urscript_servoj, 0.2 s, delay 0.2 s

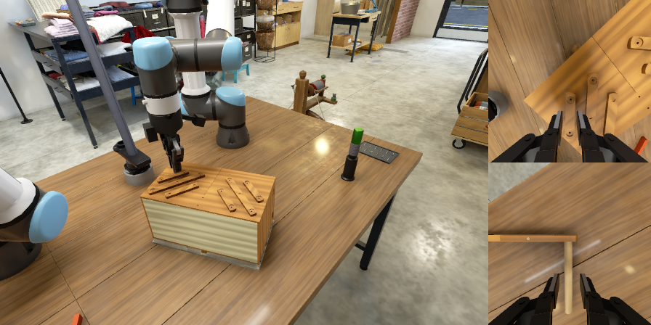R joints -50 19 111 133 89 160, 520 -751 76, 5 -3 -100, -50 -87 0, 31. L joints 45 1 109 110 90 -61, 302 -11 215, -1 0 -100, 96 -27 -1, 21. Camera 854 -306 619, -58 58 -57, 72 70 -3
servoj([-0.8692, 0.3295, 1.9446, 2.3208, 1.5512, 2.7915]) # right
rq_move(163) # right
servoj([0.7867, 0.0163, 1.8995, 1.9175, 1.5714, -1.0561]) # left
rq_move(192) # left

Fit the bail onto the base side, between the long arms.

servoj([0.6626, -0.0771, 1.9089, 1.8123, 1.5253, -0.9492]) # left
rq_move(168) # left
